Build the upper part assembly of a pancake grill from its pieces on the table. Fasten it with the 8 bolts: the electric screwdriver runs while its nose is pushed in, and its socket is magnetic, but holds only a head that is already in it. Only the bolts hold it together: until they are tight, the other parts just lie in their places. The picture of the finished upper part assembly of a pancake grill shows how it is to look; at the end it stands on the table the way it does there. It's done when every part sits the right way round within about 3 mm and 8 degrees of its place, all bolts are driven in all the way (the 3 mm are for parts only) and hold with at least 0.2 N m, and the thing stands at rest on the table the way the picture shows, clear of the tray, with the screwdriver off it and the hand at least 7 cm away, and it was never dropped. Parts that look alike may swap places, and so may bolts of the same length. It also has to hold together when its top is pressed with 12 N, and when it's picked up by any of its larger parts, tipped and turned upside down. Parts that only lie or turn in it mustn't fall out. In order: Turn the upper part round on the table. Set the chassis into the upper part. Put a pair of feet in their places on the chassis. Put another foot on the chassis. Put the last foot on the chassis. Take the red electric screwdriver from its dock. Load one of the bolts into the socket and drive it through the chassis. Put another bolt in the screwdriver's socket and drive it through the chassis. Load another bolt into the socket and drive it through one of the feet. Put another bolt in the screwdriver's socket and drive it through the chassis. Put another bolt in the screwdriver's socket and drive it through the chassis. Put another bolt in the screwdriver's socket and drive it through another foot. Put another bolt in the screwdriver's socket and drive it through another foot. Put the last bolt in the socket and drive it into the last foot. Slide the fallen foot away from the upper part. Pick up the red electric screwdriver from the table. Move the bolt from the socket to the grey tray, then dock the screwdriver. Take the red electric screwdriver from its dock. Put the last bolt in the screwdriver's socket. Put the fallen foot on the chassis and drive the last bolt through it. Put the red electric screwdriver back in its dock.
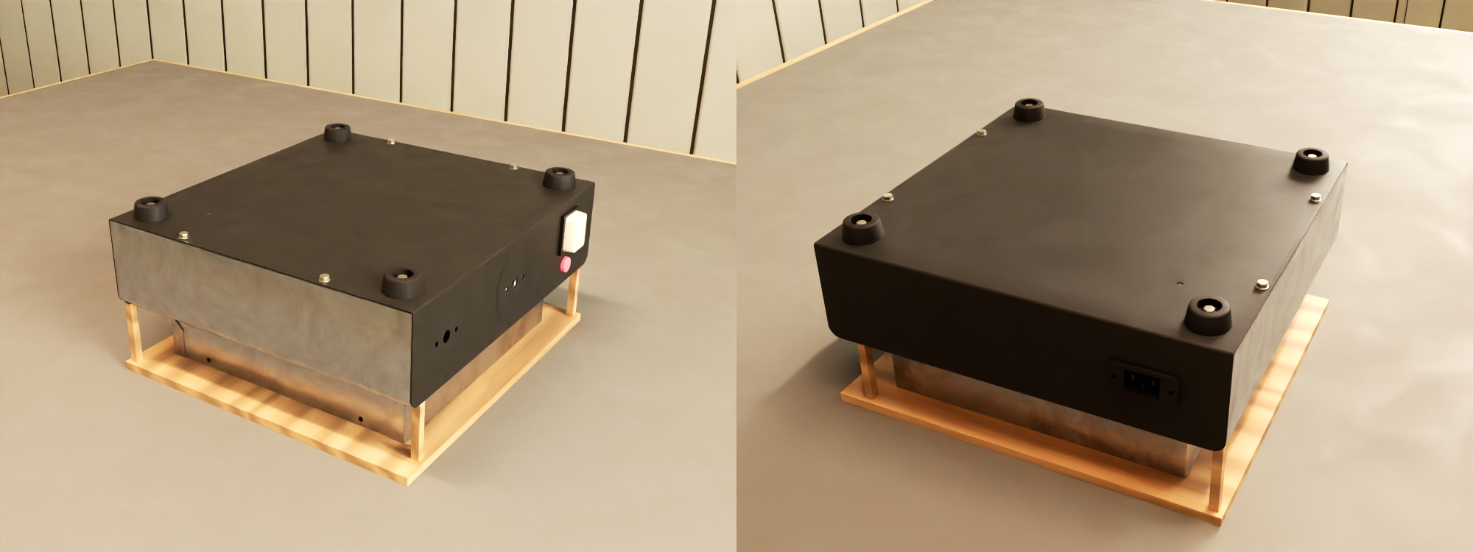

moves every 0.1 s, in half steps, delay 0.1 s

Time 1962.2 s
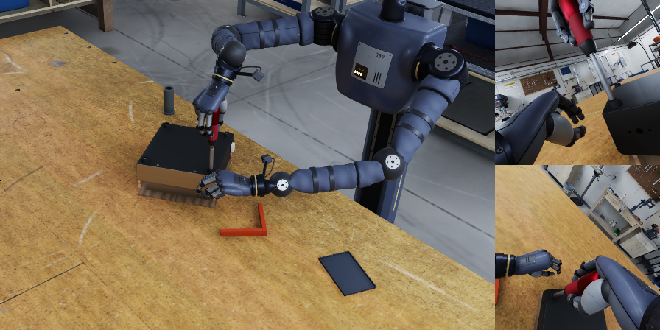C533 R490726631503600504441505419021t516528624i523564624m506565624r490543556l478542551e494696727 L486765611425565509565572524009t515465624i523441625m506441625r490460566l479461559e615739621

hold
Rt501519494
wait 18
Rm501493497
hold
hold
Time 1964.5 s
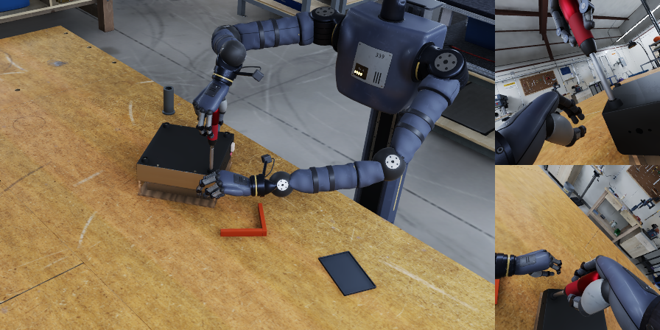C533 R490726631503600504441505419022t515528624i523564624m506565624r490543556l478542551e494696727 L486765611425565509565572524009t515465624i523441625m506441625r490460566l479461559e615739621

hold
Ri498490497
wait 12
Rt502519494
hold
